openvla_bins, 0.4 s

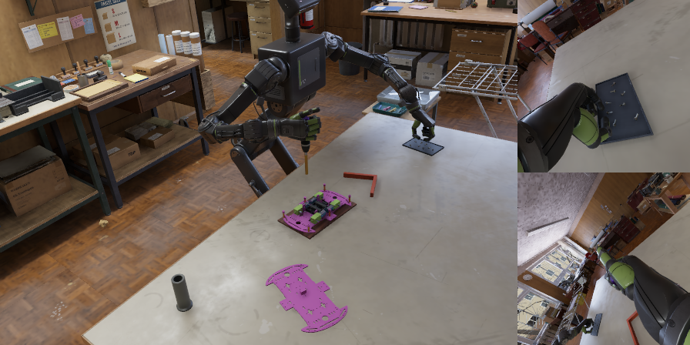R 199 -191 1525, 81 -38 45, 58 38 -72, 0, tips 66 95 80, 22 51 80, 5 48 79, -12 47 78, -30 52 79. L 731 -141 2014, -4 93 37, -78 -26 57, 5, tips 18 -33 107, 18 -61 108, 7 -43 74, -10 -40 66, -21 -39 60. Base. Camera 1759, -9 -85 -52

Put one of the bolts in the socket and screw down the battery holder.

128 128 128 128 128 128 0 128 128 128 128 128 128 128 128 128 128 128 128 128 128 128 127 129 127 128 128 128 13 128 128 128 128 128 128 128 128 128 128 128 128 128 128 128 128 128 128
